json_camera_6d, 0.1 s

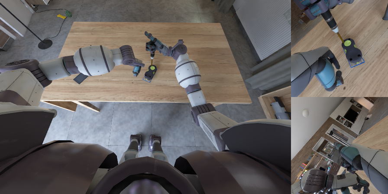R -9 -309 645, -85 47 -24, -52 -80 30, 0, tips 86 116 98, 31 47 80, 7 45 73. L -67 -189 795, -8 58 81, -30 76 -57, 0, tips 24 -44 133, 27 -73 136, 8 -54 93. Base. Camera 1503, 0 -36 -93
{"right": {"position": [-0.009, -0.309, 0.645], "rotation": [0.048, -0.384, -0.922, -0.524, -0.795, 0.305], "gripper": 0.000, "thumb": [0.086, 0.116, 0.098], "index": [0.031, 0.047, 0.080], "middle": [0.007, 0.045, 0.073]}, "left": {"position": [-0.067, -0.189, 0.795], "rotation": [0.949, 0.292, -0.117, -0.304, 0.761, -0.573], "gripper": 0.000, "thumb": [0.024, -0.044, 0.133], "index": [0.027, -0.073, 0.136], "middle": [0.008, -0.054, 0.093]}, "base": [0.000, 0.000, 0.000]}

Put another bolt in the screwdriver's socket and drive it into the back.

{"right": {"position": [-0.010, -0.307, 0.649], "rotation": [0.041, -0.380, -0.924, -0.524, -0.796, 0.304], "gripper": 0.000, "thumb": [0.083, 0.118, 0.099], "index": [0.032, 0.049, 0.077], "middle": [0.007, 0.048, 0.069]}, "left": {"position": [-0.067, -0.189, 0.795], "rotation": [0.949, 0.292, -0.117, -0.304, 0.761, -0.573], "gripper": 0.000, "thumb": [0.024, -0.043, 0.133], "index": [0.027, -0.073, 0.136], "middle": [0.008, -0.054, 0.093]}, "base": [0.000, 0.000, 0.000]}
